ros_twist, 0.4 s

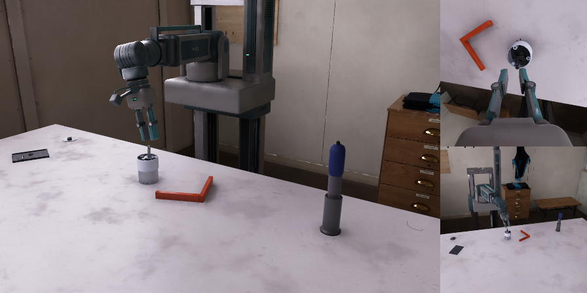R 544 157 138, 1 23 -97, 5 -97 -23, 22. Base. Camera 1387 972 515, -78 -53 -34, -56 83 0

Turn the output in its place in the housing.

twist: {linear: {x: 0.000, y: 0.000, z: -0.015}, angular: {x: -0.41, y: -0.18, z: 0.49}}
gripper: {position: 0.022}
cmd_vel: {linear: {x: 0.000, y: 0.000}, angular: {z: 0.000}}
